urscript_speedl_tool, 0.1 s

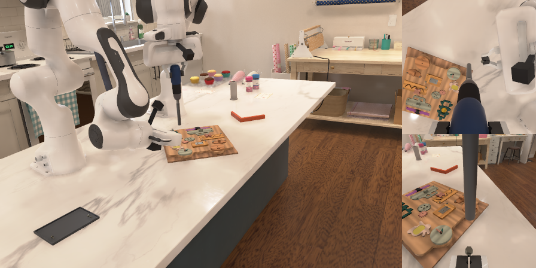R -130 412 1129, 66 27 70, 73 0 -68, 2. L -96 217 1163, 0 100 -2, -84 -1 -54, 34. Camera 567, -2 35 94, 100 6 0

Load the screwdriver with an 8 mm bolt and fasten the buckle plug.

speedl(in_tool([0.020, -0.001, 0.080, -0.34, 0.00, 0.10]), a=5) # right
rq_move(254) # right
speedl(in_tool([0.000, 0.000, 0.000, 0.00, 0.00, 0.00]), a=5) # left
rq_move(177) # left
